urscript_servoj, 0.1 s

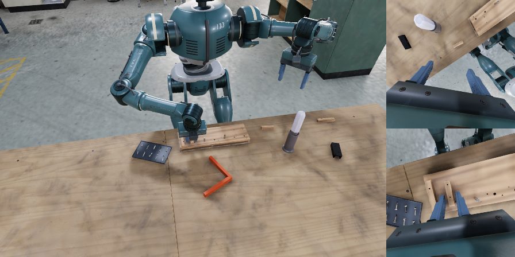R joints 68 30 -79 90 -93 99 -120, 416 -118 39, -31 0 -95, 1 100 0, 25. L joints 94 64 -70 114 -79 110 2, 389 290 263, 0 0 -100, -77 -64 -1, 81. Torso joints 331. Base. Camera 1138 -212 819, -70 10 -70, 16 99 -2
servoj([1.1793, 0.5176, -1.3712, 1.5786, -1.6317, 1.7331, -2.0860]) # right
rq_move(198) # right
servoj([1.6357, 1.1173, -1.2244, 1.9917, -1.3735, 1.9271, 0.0417]) # left
rq_move(68) # left
set_torso([0.331])
set_base([0.000, 0.000, 0.0000])

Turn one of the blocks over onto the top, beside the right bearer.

servoj([1.1845, 0.5180, -1.3675, 1.5857, -1.6277, 1.7374, -2.0792]) # right
rq_move(194) # right
set_base([0.000, 0.000, -0.0001])
